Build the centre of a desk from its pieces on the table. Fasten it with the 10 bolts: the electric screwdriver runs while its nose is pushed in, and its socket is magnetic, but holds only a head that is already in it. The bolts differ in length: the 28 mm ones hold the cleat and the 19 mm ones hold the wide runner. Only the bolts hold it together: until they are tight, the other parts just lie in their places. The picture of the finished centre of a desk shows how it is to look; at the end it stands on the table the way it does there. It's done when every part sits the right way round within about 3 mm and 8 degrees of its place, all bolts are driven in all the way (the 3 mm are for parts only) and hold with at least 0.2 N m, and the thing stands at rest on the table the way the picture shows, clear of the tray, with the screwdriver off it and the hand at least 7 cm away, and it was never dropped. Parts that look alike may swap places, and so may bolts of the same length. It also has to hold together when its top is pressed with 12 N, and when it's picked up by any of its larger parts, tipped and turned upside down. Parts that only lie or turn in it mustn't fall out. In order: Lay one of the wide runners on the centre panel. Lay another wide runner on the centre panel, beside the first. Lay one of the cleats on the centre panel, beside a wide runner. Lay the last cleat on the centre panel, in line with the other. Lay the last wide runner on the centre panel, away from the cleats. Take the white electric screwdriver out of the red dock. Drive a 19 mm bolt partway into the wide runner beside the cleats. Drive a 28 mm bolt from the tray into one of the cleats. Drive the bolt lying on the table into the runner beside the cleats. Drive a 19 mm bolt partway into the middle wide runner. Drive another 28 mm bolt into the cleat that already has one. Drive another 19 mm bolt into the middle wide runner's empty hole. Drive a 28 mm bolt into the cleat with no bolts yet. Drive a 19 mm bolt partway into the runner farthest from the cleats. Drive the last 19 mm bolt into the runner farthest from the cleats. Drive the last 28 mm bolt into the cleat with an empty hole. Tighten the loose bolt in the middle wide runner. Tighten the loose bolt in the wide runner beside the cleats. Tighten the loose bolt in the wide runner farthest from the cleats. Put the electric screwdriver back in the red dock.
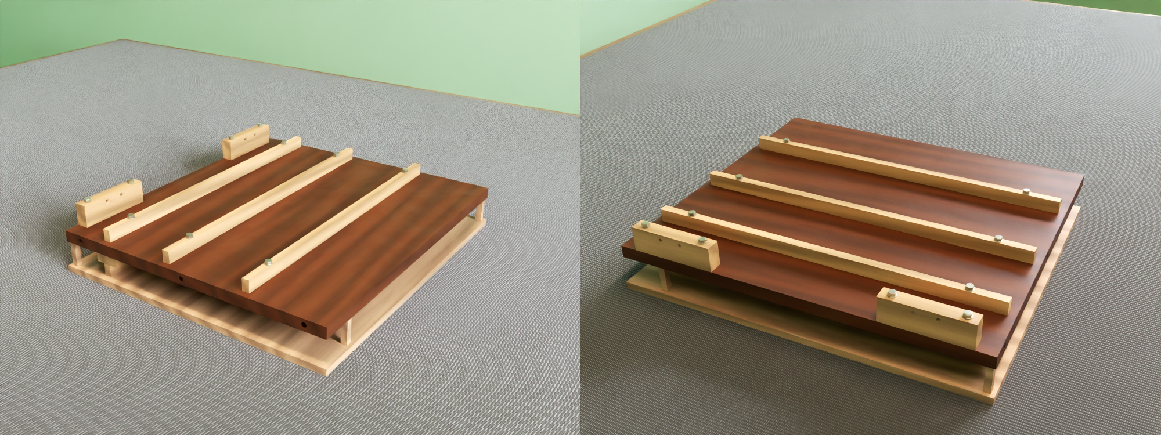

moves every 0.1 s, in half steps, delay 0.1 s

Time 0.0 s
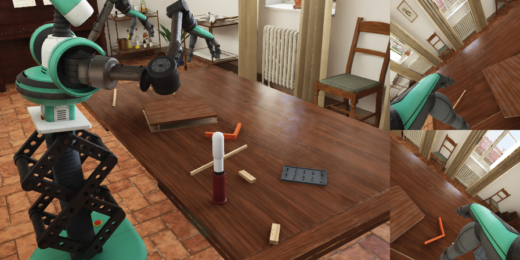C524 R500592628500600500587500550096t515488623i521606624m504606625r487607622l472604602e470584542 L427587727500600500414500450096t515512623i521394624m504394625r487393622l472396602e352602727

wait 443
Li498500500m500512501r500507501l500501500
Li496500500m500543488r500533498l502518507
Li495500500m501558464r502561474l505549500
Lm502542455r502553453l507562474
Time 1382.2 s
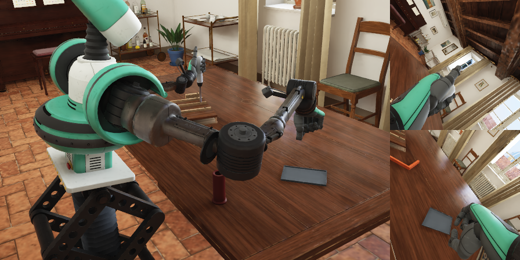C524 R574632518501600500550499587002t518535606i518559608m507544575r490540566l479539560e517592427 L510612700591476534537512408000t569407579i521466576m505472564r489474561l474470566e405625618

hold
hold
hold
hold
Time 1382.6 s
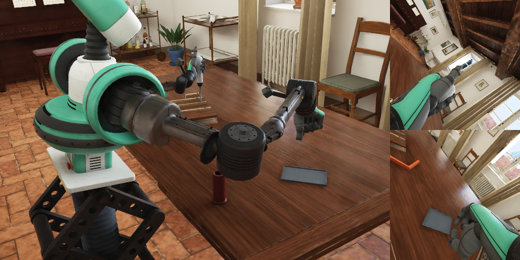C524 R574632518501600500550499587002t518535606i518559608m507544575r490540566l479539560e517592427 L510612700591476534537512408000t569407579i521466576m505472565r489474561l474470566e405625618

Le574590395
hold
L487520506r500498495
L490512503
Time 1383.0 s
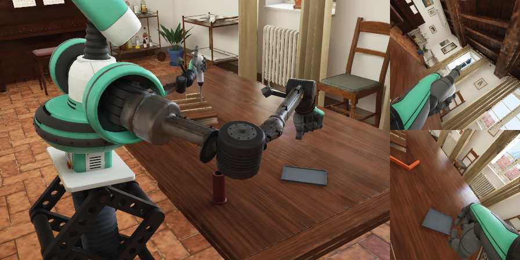C524 R574632518501600500550499587002t518535606i518559608m507544575r490540566l479539560e517592427 L510612700591476533536511408000t569406579i521466576m506472564r489474561l474470566e413634608

L496504501500498500500
L495510502
hold
L497512501
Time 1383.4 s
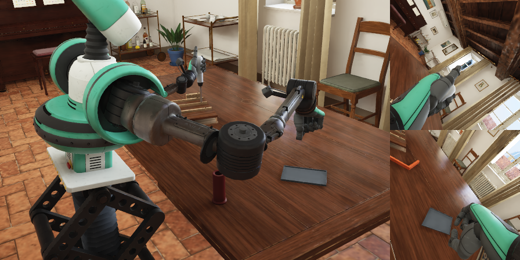C524 R574632518501600500550499587002t518535606i518559608m507544575r490540566l479539560e517592427 L510612700591475534538511408000t569406579i521466576m505472564r489474561l474470566e416636604

L497510501
L497502503
L497492503
L497480503
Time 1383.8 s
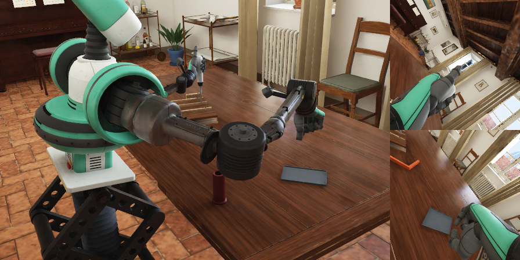C524 R575632518501600500550499587002t518535606i518559608m507544575r490540566l479539560e517592427 L510611700591475534538511408000t569406579i521466576m505472564r489474561l474470566e416636604

L497468501
L498460499
L498468499
hold
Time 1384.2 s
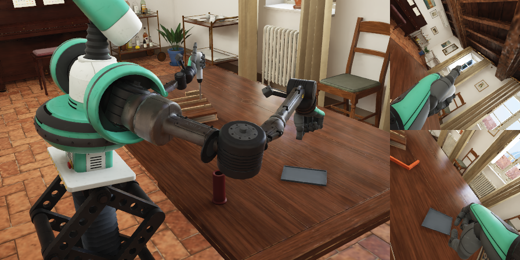C524 R575632519501600500550500587002t518535606i518559608m507544575r490540566l479539560e517592427 L509606700591475534538511408000t569406579i521466576m505472564r489474560l474470566e417637603

L502498501
hold
hold
hold
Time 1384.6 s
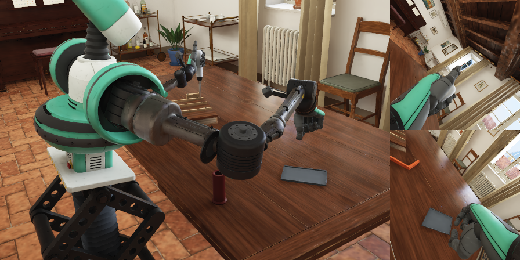C524 R575632518501600500550499587002t518535606i518559608m507544575r490540566l479539560e517592427 L510605700591476534538511408000t569406579i521466576m505472564r489474560l474470566e418636603

hold
hold
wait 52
L496496499
L491494501503502499500
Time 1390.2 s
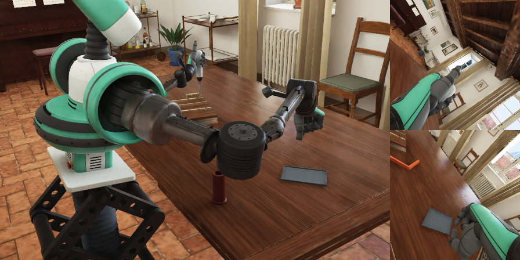C524 R575632518501600500550499587002t518535606i518559608m507544575r490540566l479539560e517592427 L509605700591476534537511408000t569406579i521466576m505472564r489474560l474470566e418636603

L475492506506504496500
L455492512512506491500e442488532
L435496515517510487500
L417500517521514484500
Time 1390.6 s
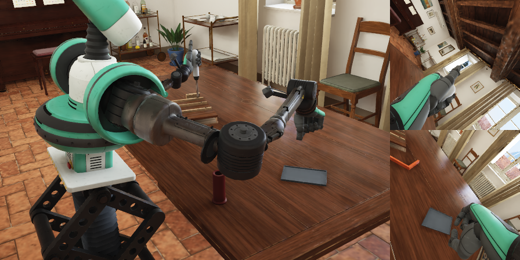C524 R575632518501600500550499587002t518535606i518559608m507544575r490540566l479539560e517592427 L503603701590469530535515408000t569406579i521466576m505472564r489474560l474470566e412636605

L407502516520514486500
L404502514517512489500
L402502507506504496500
L398502500497498501500e407482492
